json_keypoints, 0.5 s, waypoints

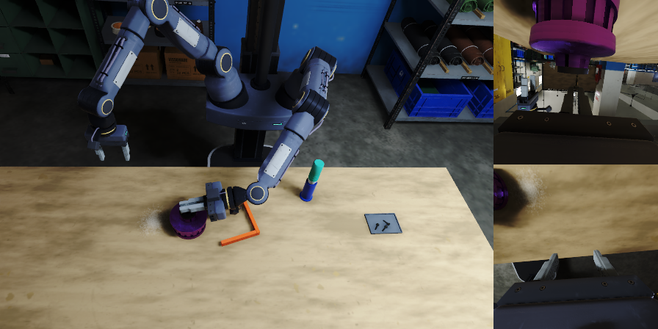R 435 -518 152, 0 0 -100, 0 -100 0, 68. L 612 -287 129, 10 -98 -18, 99 10 0, 8. Base. Camera 1146 -197 987, -63 10 -77, 5 100 8
{"right": {"points": [435.0, -517.3, 271.7, 435.3, -473.6, 151.6, 435.2, -561.8, 151.8]}, "left": {"points": [600.0, -169.4, 149.6, 625.5, -285.6, 128.5, 598.1, -288.4, 128.6]}, "base": [0.0, 0.0, 0.000]}

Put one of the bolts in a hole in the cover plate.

{"right": {"points": [434.6, -517.6, 272.0, 435.4, -473.1, 152.1, 435.3, -561.4, 151.9]}, "left": {"points": [602.4, -167.6, 143.8, 624.0, -284.1, 122.6, 603.8, -286.1, 122.5]}, "base": [0.0, 0.5, 0.000]}
